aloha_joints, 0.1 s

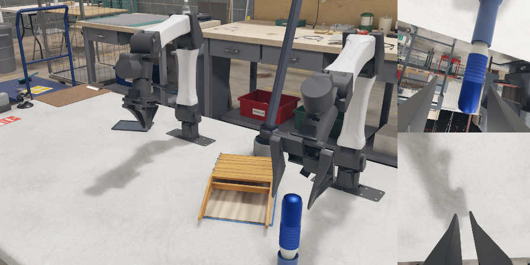R joints 11 -4 102 67 89 -3, 326 -245 145, 24 7 -97, -25 97 1, 16. L joints -6 -3 110 16 90 3, 498 342 187, 84 8 -54, -13 99 -5, 69. Camera 1150 657 618, -71 -59 -38, -64 77 -2
[-0.105, -0.056, 1.920, 0.273, 1.564, 0.061, 0.92, 0.200, -0.073, 1.789, 1.169, 1.551, -0.053, 0.22]

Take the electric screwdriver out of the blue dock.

[-0.130, -0.071, 1.943, 0.231, 1.564, 0.007, 0.92, 0.201, -0.073, 1.789, 1.169, 1.551, -0.053, 0.21]
